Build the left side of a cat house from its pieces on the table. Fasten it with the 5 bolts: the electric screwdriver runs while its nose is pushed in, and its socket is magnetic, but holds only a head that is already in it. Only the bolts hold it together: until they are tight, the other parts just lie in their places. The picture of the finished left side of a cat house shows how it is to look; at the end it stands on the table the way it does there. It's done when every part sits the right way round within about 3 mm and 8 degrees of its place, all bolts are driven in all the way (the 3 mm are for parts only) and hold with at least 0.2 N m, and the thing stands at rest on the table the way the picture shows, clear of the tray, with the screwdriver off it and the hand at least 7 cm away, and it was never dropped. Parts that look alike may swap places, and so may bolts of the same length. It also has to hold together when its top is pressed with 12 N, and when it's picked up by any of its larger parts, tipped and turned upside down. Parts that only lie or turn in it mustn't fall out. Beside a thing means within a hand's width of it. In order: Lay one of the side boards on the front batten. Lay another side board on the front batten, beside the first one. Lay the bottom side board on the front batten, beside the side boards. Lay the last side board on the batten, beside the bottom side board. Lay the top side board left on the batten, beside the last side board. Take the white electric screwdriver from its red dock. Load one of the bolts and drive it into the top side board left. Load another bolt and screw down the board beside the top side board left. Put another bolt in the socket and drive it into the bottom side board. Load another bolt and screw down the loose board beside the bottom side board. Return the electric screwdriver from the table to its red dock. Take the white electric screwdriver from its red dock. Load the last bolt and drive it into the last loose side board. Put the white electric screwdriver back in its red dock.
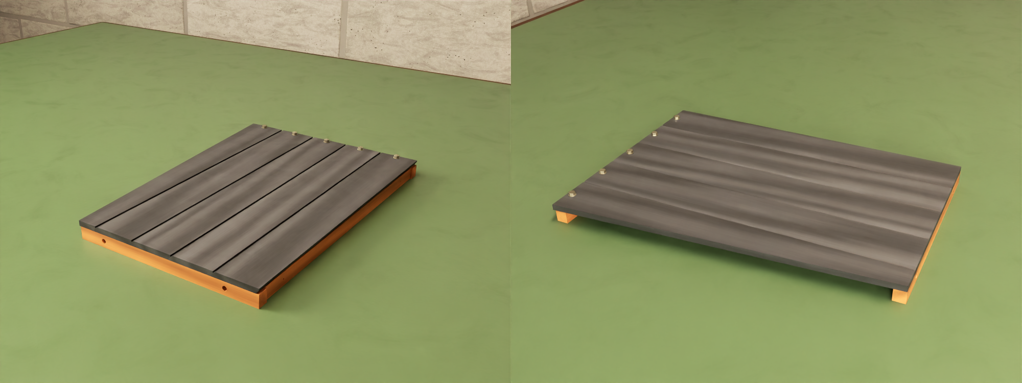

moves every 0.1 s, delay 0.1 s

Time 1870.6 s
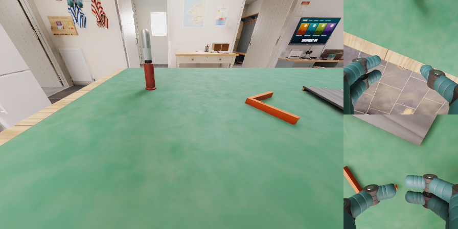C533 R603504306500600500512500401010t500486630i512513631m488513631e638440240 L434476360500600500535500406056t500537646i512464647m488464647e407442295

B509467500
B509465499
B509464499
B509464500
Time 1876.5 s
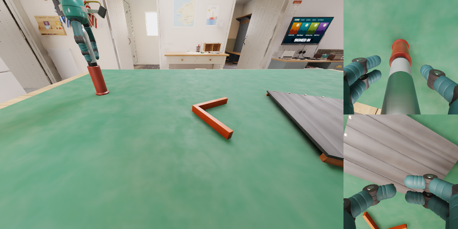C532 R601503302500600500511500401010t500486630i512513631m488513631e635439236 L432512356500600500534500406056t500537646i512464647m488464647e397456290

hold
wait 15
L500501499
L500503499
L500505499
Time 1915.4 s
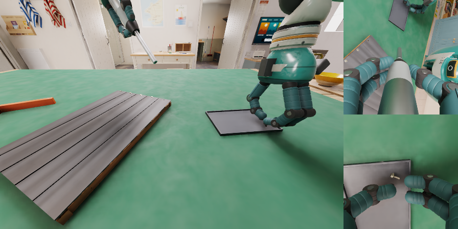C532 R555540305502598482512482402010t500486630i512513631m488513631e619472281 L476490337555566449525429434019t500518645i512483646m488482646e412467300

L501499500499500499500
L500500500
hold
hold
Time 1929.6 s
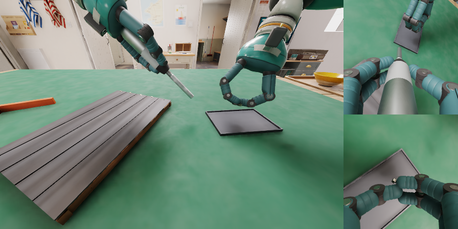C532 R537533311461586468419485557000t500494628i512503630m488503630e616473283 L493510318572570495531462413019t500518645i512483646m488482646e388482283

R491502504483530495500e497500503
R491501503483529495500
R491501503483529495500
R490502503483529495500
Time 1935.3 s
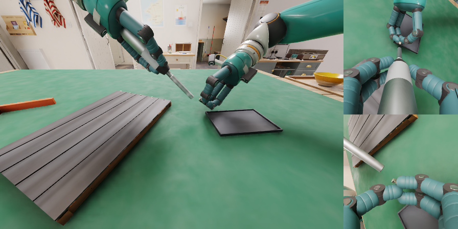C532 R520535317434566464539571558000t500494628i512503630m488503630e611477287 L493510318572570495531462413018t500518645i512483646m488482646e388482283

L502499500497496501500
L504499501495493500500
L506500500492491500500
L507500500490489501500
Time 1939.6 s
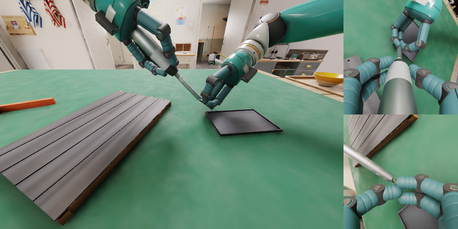C532 R520535317434566464539571558000t500494628i512503630m488503630e611477287 L498511318571570497549447431018t500518645i512483646m488482646e391482285

hold
Lm500525488
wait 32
L500500500
L501500500
L501501501
hold
L500500500
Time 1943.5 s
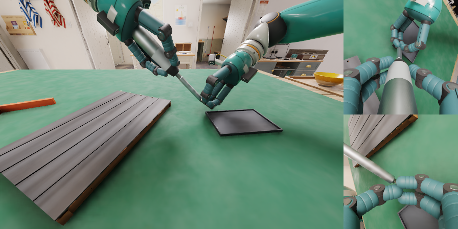C532 R520535317434566464540571558000t500494628i512503630m488503630e611477287 L498511319571570497549447431018t500518645i512483646m488482646e391482286

hold
hold
hold
hold
hold
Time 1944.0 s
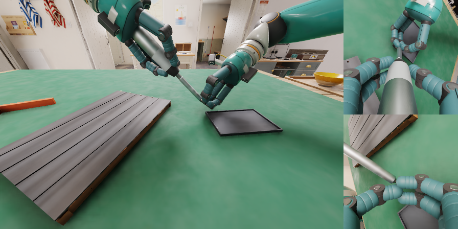C532 R520535317434566464539571558000t500494628i512503630m488503630e611477287 L498511318571570497549447431018t500518645i512483646m488482646e391482286

hold
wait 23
L500500500
hold
L501500500
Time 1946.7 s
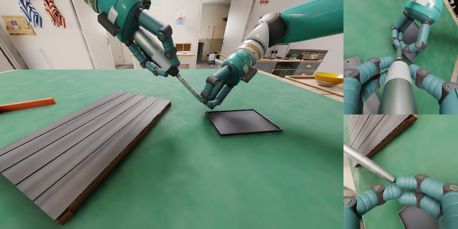C532 R520535317434566464540571558000t500494628i512503630m488503630e611477287 L498512318571570497549447431018t500518645i512483646m488482646e391482286

Li500523489
hold
hold
hold
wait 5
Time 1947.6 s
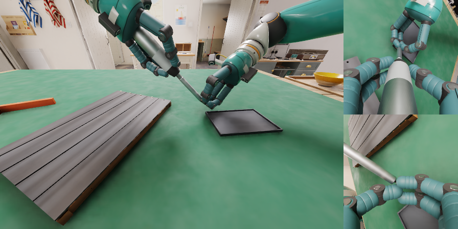C532 R520535317434566464540571558000t500494628i512503630m488503630e611477287 L499512318571570497549447431018t500518645i512483646m488482646e391483286

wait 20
R500501500
Rt500499500i500501500m500501500
Rt500496500i500506500m500506500
Rt500493501i500509501m500509501
Rt500493501i500509501m500509501
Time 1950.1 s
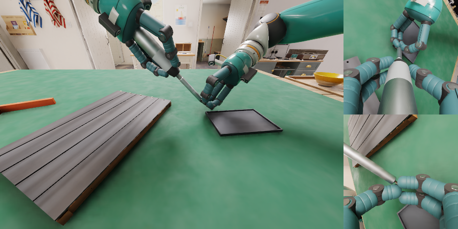C532 R520535317434566464539571558000t500490629i512507630m488507630e611477287 L499512318571570497549447431018t500518645i512483646m488482646e392483286

hold
hold
Rm500501500
hold
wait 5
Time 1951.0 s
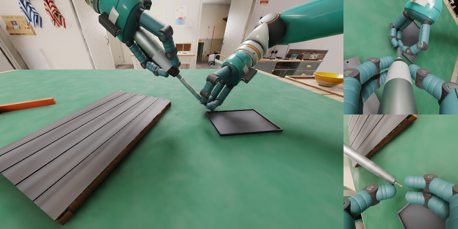C532 R520535317434566464540571558011t500486629i512513631m488513631e611477287 L499512318571570497549447431018t500518645i512483646m488482646e392483286

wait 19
Lt500474488
hold
hold
hold
hold
hold
hold
hold
hold
hold
hold
hold
hold
R502500499e501496500 L497497500
R507501499 L493492501500500501500
R508494499 L491488504501503506500
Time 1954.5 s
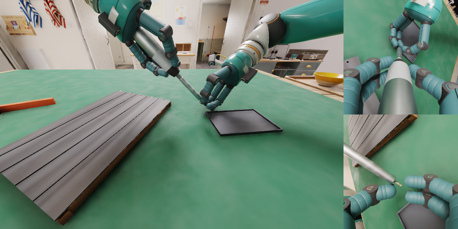C532 R521535317434566464540571558011t500486629i512513631m488513631e611476287 L498511319571570497550447431018t500518645i512483646m488482646e391481285

R504478499 L493488509504508514500
R504464499500500499500 L496488514505512521500
R512458498501500496500 L498487517506514526500
R524462496503501493500 L498487518507515528500
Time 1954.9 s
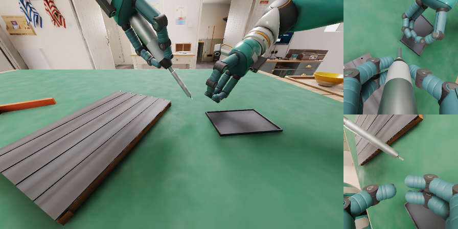C532 R524525316434567465541571558011t500486629i512513631m488513631e615468285 L494506323552585493550463422018t500518645i512483646m488482646e401470295

R536473494505501490500 L498488518508515528500
R543484492506501488500e521470476 L498492517508515527500
R546489492506502486500 L499498515507513523500e539476513
R547491493506502486500 L499505511505509517500
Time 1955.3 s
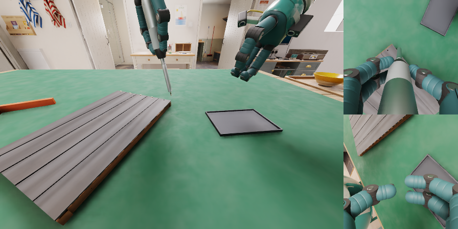C532 R540514314445579472552558562011t500486629i512513631m488513631e624456275 L493503331513599496540491409018t500518645i512483646m488482646e420458303

R547490493506501486500 L499510505503504509500
R546491493506501486500 L500511501
R545491493507502486500 L500505500
R545492493507502486500
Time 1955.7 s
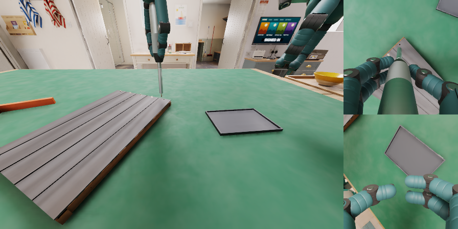C533 R561512307462591482564540565011t500486629i512513631m488513631e630449258 L492508328502600499536498407018t500518645i512483646m488482646e423459300

R546491492506501486500
R546491491506501485500
R545493491506502485500
R543494492506502487500
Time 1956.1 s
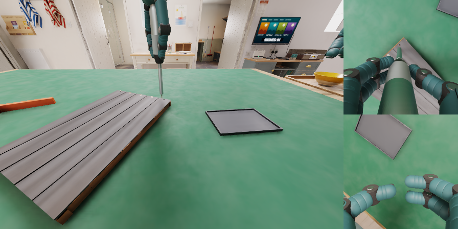C533 R582508303482598492572518567011t500486629i512513631m488513631e634444245 L492508328502600499536498407018t500518645i512483646m488482646e423459300

R538494494505501489500
R530494495504501491500
R521496497503501493500
R513498498501501495500
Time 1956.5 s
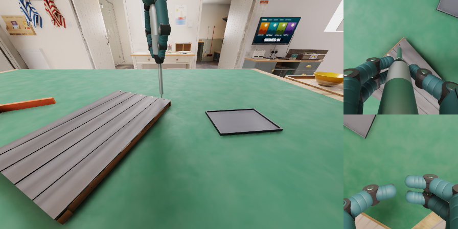C533 R597506301497600500575502566011t500486629i512513631m488513631e636441236 L493508328502600499536498407018t500518645i512483646m488482646e423459300

R505499499500500498500
hold
hold
hold
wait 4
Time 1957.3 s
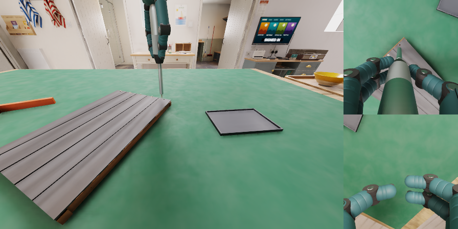C533 R599505301500600500575500566011t500486629i512513631m488513631e636441236 L493508328502600499536498407018t500518645i512483646m488482646e423459300

hold
hold
hold
hold
hold
hold
hold
hold
hold
hold
hold
hold
hold
Lt500473487
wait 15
L500500500
L502501501
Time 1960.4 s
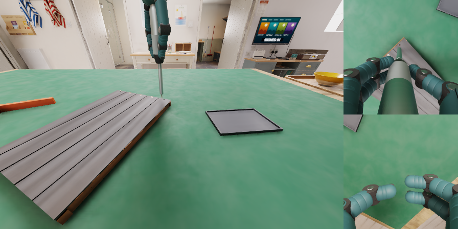C533 R599505301500600500575500566011t500486629i512513631m488513631e636441236 L493508328502600499536498407018t500518645i512483646m488482646e423459300

L504502501
L504502501
L502502501
L501502500
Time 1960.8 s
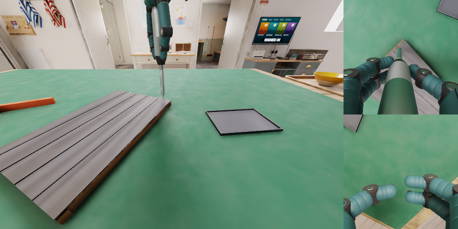C533 R599505301500600500575500566011t500486629i512513631m488513631e636441236 L494509329502600499536498407018t500518645i512483646m488482646e425460300

hold
L500501500
L500501500
hold
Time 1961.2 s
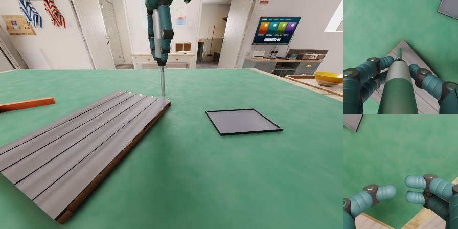C533 R599505301500600500575500566011t500486629i512513631m488513631e636441236 L494510329502600499536498407018t500518645i512483646m488482646e425460300

hold
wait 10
L500500500
L500502500
L500504500
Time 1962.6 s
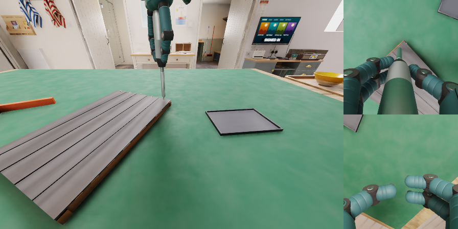C533 R599505301500600500575500566011t500486629i512513631m488513631e636441236 L494511329502600499536498407018t500518645i512483646m488482646e425461300

L500505500
L500505500
L500505500
L500506500
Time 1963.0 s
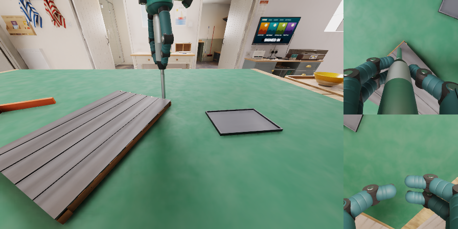C533 R599505301500600500575500566011t500486629i512513631m488513631e636441236 L494512329502600499536498407018t500518645i512483646m488482646e425461300

hold
hold
hold
hold
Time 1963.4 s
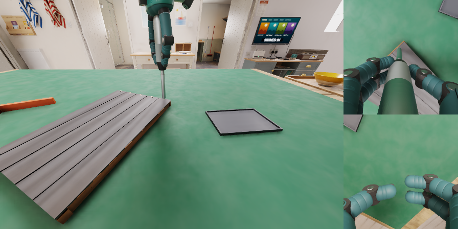C533 R599505301500600500575500566011t500486629i512513631m488513631e636441236 L494512329502600499536498407018t500518645i512483646m488482646e425462300

hold
L499505500
hold
hold
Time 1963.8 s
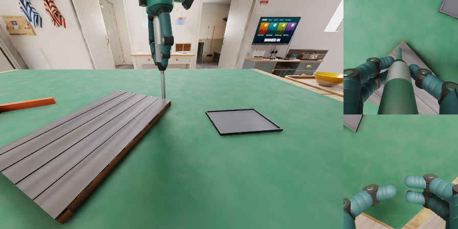C533 R599505301500600500575500566011t500486629i512513631m488513631e636441236 L494512329502600499536498407018t500518645i512483646m488482646e425462300

hold
hold
hold
L500505500
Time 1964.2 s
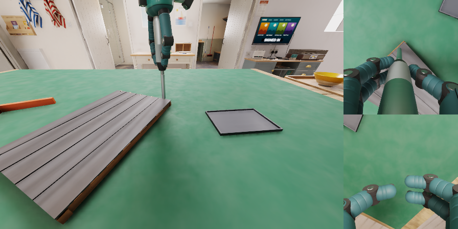C533 R599505301500600500575500566011t500486629i512513631m488513631e636441236 L494513329502600499536498407018t500518645i512483646m488482646e425462300

hold
hold
hold
hold
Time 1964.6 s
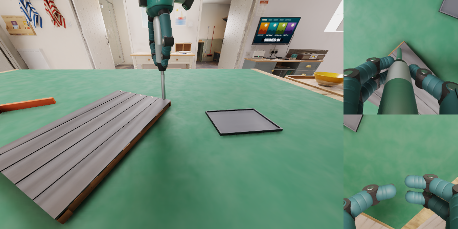C533 R599505301500600500575500566011t500486629i512513631m488513631e636441236 L494513329502600499536498407018t500518645i512483646m488482646e425462300

L499505500
hold
hold
hold
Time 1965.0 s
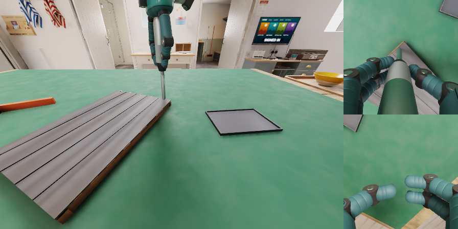C533 R599505301500600500575500566011t500486629i512513631m488513631e636441236 L494513329502600499536499407018t500518645i512483646m488482646e425462300

L500505500
hold
hold
Li500522490
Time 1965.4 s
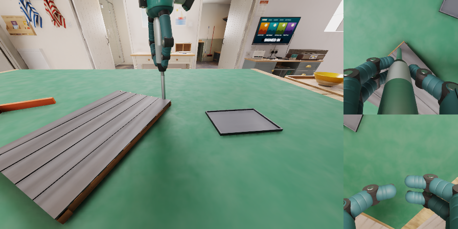C533 R599505301500600500575500566011t500486629i512513631m488513631e636441236 L494513329502600499536499407018t500518645i512483646m488482646e425462300

L499505500
hold
hold
hold
